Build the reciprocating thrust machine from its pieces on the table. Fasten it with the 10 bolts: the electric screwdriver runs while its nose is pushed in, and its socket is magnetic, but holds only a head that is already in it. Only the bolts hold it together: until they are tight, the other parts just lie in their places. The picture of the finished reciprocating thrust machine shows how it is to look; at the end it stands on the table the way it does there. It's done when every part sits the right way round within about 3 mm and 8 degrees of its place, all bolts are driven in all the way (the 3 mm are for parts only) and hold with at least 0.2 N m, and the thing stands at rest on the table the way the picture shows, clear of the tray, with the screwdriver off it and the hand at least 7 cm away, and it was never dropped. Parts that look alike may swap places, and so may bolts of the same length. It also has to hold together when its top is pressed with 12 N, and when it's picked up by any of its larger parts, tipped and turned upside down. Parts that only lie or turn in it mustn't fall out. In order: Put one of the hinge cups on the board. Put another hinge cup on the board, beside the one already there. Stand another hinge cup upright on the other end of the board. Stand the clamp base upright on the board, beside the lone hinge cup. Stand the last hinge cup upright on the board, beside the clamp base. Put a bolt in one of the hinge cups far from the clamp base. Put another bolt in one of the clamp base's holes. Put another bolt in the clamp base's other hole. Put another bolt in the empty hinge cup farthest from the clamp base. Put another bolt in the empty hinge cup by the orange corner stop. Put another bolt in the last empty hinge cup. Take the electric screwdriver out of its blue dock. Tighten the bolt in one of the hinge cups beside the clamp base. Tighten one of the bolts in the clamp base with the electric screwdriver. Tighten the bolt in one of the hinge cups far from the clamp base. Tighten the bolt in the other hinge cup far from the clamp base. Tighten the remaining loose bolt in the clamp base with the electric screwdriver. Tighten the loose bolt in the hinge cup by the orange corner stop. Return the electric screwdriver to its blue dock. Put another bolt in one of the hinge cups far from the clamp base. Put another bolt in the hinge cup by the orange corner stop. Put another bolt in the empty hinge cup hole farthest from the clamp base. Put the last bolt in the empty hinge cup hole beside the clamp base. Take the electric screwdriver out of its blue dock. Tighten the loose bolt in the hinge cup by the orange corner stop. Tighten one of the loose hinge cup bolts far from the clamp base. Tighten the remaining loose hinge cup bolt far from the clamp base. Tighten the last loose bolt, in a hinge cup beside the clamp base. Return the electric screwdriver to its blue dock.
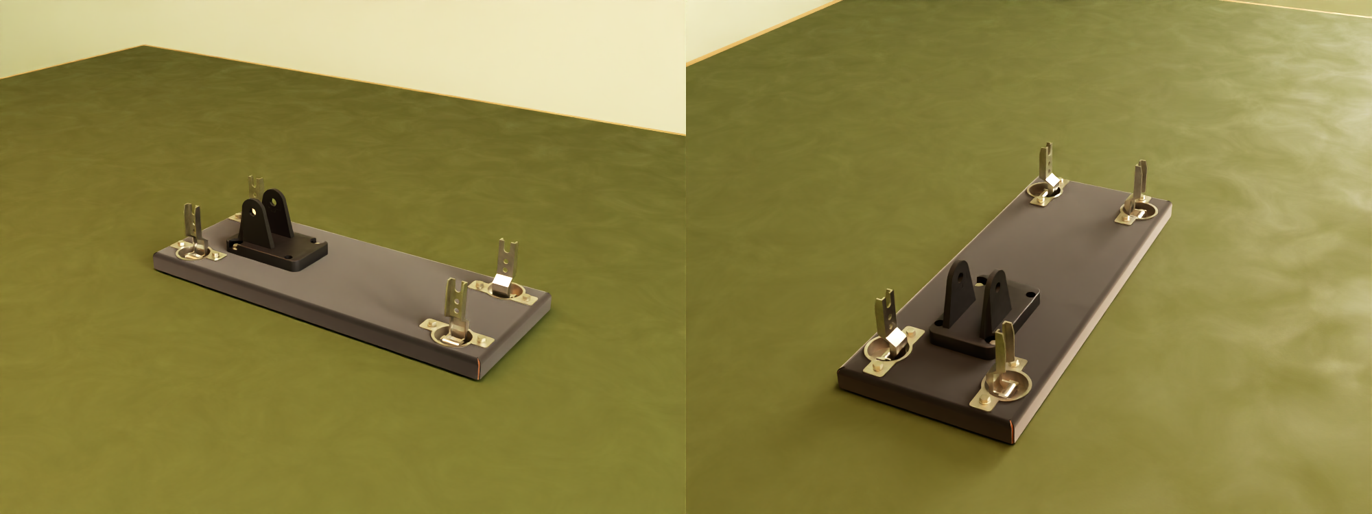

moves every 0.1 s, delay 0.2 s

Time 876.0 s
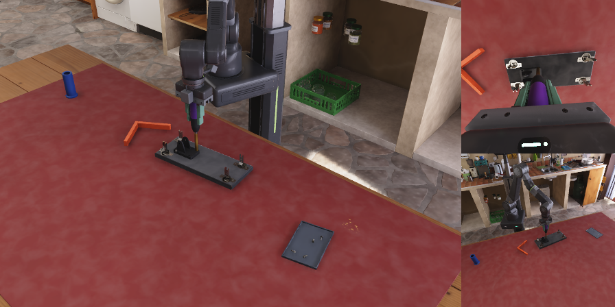C536 R475710582500600499582500443030e494588647

hold
hold
hold
hold
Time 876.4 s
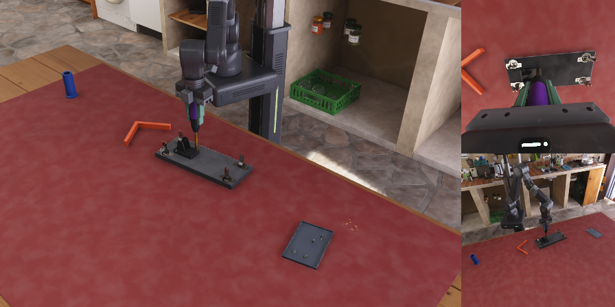C536 R475710582500600499582500443030e494588647

hold
hold
hold
hold
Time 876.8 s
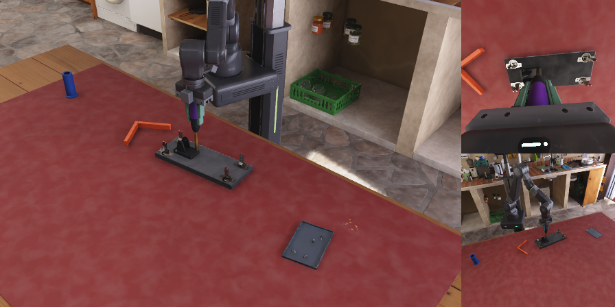C536 R475710582500600499582500443030e494588647

hold
hold
R500503502499500500500
R501500503498500501500
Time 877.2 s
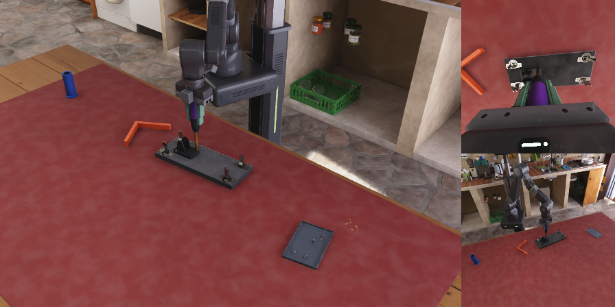C536 R475710582500600499582500443030e494588647

R502498504496500502500
R503499506494500504500
R505500508493500505500
R505501508492500506500
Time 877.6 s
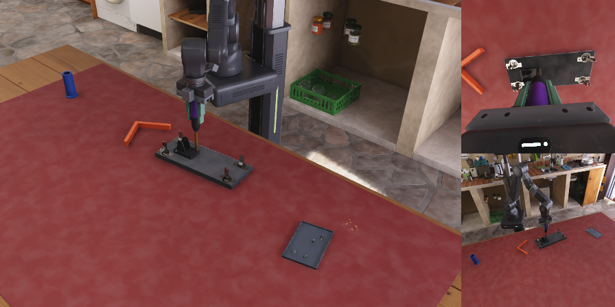C536 R475709582498600496582500443030e495587649

R505502508492500506500
R505502508492500505500
R504502508493500505500
R503502506495500503500
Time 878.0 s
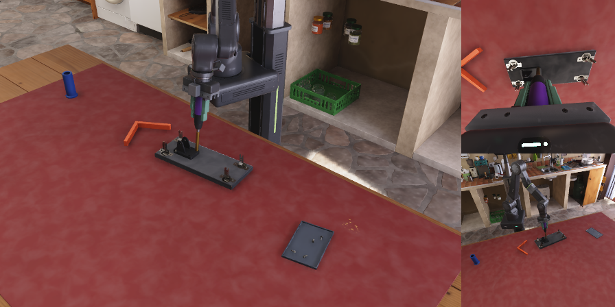C536 R478709586489598484582500443030e498583655

R502501503498500501500
R500499500
R499498499502500499500
R499497498503500498500
